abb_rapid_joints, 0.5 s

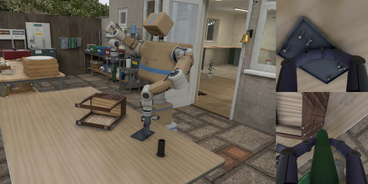R joints 129 18 -111 112 -69 30 -42, 344 -156 328, -1 -1 -100, -70 -71 1, 23, tips 0 -19 145, 0 20 146. L joints 67 37 -103 89 -62 -19 26, 344 282 0, 0 0 -100, 42 91 0, 0, tips 0 8 128, 0 -7 129. Torso joints 554. Base. Camera 1124 1257 654, -56 -78 -28, -82 57 4
T_ROB_R: MoveAbsJ [128.7,17.6,-111.1,111.8,-68.9,30.3,-42.3], vmax, fine, tool0;
T_ROB_R: g_MoveTo 22.7;
T_ROB_R: Set_thumb [0.0,-18.9,145.3];
T_ROB_R: Set_index [0.0,20.3,146.4];
T_ROB_L: MoveAbsJ [66.8,36.7,-102.8,89.5,-62.3,-18.8,25.7], vmax, fine, tool0;
T_ROB_L: g_MoveTo 0.0;
T_ROB_L: Set_thumb [0.0,7.7,128.4];
T_ROB_L: Set_index [0.0,-6.9,128.8];
Set_torso [553.7];
Set_base [0.0,0.0,0.0];

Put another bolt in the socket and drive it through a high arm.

T_ROB_R: MoveAbsJ [128.8,17.6,-111.1,111.9,-69.0,30.5,-42.3], vmax, fine, tool0;
T_ROB_R: g_MoveTo 7.4;
T_ROB_R: Set_thumb [0.0,8.6,131.5];
T_ROB_R: Set_index [0.0,-20.6,123.3];
T_ROB_L: MoveAbsJ [67.6,37.5,-102.3,91.3,-63.6,-18.7,26.8], vmax, fine, tool0;
T_ROB_L: Set_thumb [0.0,5.2,127.5];
T_ROB_L: Set_index [0.0,-2.9,127.6];
Set_base [0.0,-0.2,0.0];
